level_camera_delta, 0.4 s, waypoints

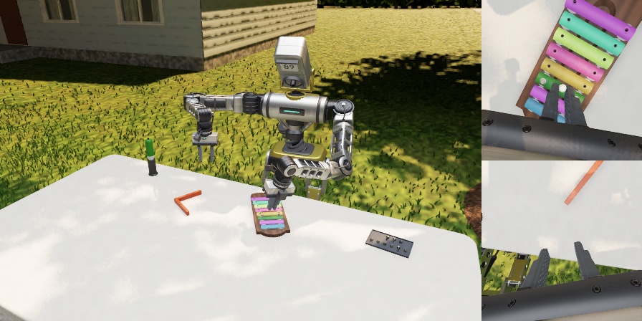R -169 681 1458, 0 100 0, -100 0 7, 40. L 110 768 1183, -23 95 20, 93 16 34, 11. Base. Camera 835, -1 43 90, 100 2 0

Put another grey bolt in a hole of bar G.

R500500500500500500500 L457507511514491494497
